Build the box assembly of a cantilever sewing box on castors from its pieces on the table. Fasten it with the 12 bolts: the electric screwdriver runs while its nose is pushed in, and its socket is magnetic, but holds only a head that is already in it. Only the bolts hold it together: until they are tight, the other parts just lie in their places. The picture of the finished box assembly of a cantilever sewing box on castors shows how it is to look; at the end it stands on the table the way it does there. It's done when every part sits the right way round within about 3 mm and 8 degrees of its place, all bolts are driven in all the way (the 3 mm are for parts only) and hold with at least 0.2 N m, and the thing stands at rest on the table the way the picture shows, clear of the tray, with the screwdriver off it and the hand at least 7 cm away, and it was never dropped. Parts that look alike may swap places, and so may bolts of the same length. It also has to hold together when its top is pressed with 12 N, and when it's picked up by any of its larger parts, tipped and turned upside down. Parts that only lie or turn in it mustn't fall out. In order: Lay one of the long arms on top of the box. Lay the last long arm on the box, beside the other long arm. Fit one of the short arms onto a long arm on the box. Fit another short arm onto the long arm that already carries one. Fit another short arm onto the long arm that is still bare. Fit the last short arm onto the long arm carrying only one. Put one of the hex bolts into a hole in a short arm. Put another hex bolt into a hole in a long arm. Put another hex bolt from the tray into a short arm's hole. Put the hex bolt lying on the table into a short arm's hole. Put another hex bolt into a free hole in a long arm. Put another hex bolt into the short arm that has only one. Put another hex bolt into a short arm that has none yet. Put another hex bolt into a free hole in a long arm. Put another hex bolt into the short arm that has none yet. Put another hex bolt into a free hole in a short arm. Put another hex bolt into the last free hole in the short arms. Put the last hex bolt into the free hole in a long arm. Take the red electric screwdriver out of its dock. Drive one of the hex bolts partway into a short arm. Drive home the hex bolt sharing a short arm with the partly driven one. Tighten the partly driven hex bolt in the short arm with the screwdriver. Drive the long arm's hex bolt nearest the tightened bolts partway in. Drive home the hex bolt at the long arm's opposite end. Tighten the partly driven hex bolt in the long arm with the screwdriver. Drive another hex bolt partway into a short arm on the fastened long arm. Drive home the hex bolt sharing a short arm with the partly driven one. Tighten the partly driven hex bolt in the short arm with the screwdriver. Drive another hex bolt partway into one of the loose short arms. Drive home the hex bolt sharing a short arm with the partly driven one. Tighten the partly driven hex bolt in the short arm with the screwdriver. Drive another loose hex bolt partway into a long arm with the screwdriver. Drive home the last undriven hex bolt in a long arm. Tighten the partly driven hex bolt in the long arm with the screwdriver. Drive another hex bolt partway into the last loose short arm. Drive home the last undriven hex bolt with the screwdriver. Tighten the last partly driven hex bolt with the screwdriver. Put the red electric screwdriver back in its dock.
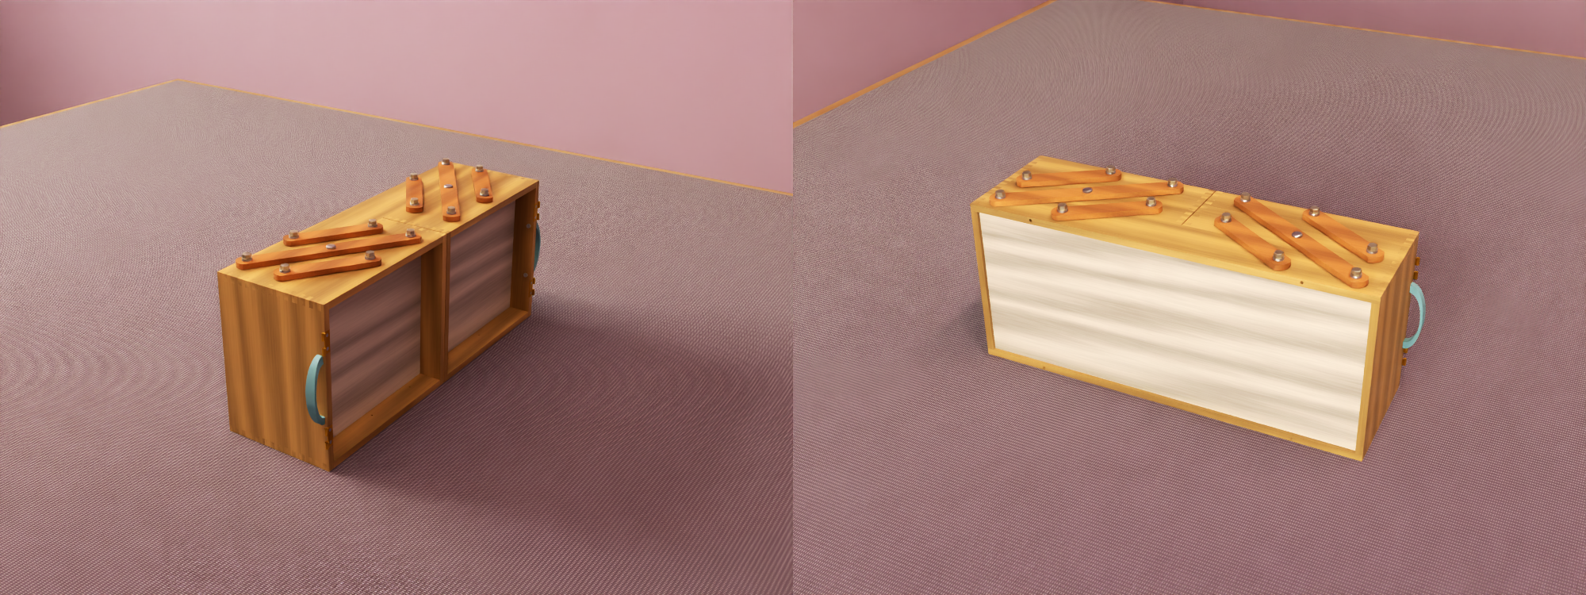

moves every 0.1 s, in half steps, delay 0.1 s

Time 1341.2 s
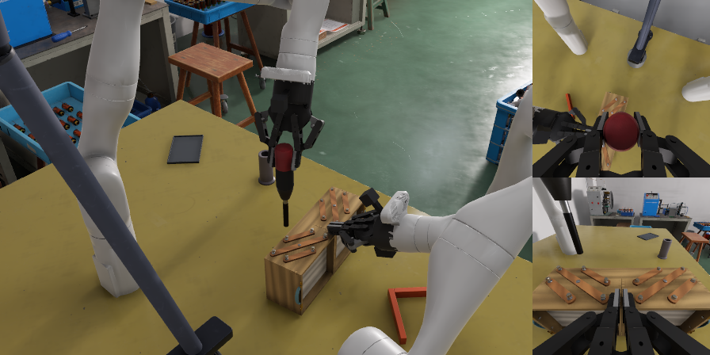C537 R528699475423536552556500583004e594595411 L502651470486587452405501530036e440564489

hold
R500510497
hold
hold
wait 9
